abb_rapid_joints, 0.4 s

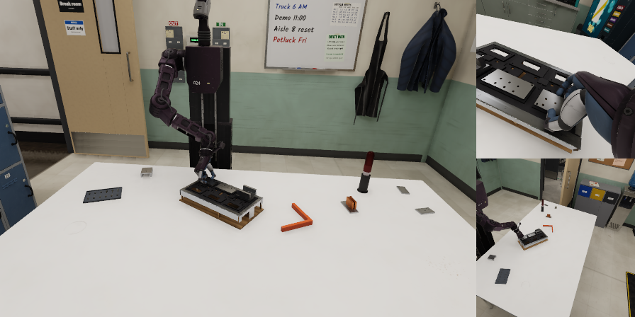R joints 58 5 -112 78 14 -70 148, 490 84 63, 21 37 -90, 84 -54 -2, 18, tips 13 18 91, 14 60 91, 6 38 53, -8 36 47, -18 35 42. Torso joints 777. Base. Camera 1586 269 671, -91 -5 -41, -7 100 2
MoveAbsJ [57.8,4.6,-112.0,77.5,13.7,-69.7,148.0], vmax, fine, tool0;
g_MoveTo 18.2;
Set_thumb [13.4,17.8,91.0];
Set_index [14.0,59.7,91.1];
Set_middle [5.6,37.7,52.5];
Set_ring [-8.5,36.4,46.8];
Set_little [-17.9,35.0,42.3];
Set_torso [777.4];
Set_base [0.0,0.0,0.0];

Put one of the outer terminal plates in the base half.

MoveAbsJ [57.8,4.6,-112.0,77.4,13.8,-69.6,148.0], vmax, fine, tool0;
g_MoveTo 26.1;
Set_thumb [13.2,12.0,91.1];
Set_index [13.5,65.8,91.1];
Set_middle [5.6,37.2,53.5];
Set_ring [-8.5,36.0,47.8];
Set_little [-17.6,34.2,43.0];
Set_base [0.1,0.0,0.0];
